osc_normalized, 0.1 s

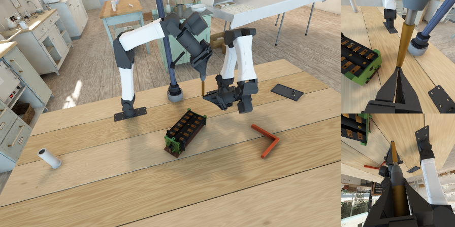R 186 109 266, 18 61 -77, -96 29 0, 30. L 193 123 113, -42 -77 -48, -86 50 -6, 3. Camera 820 -148 682, -70 9 -70, 23 97 -11

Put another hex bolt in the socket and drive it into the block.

[0.000, 0.000, 0.000, 0.000, 0.000, 0.000, 0.34, 0.000, 0.000, 0.000, 0.000, 0.000, 0.000, 1.00]
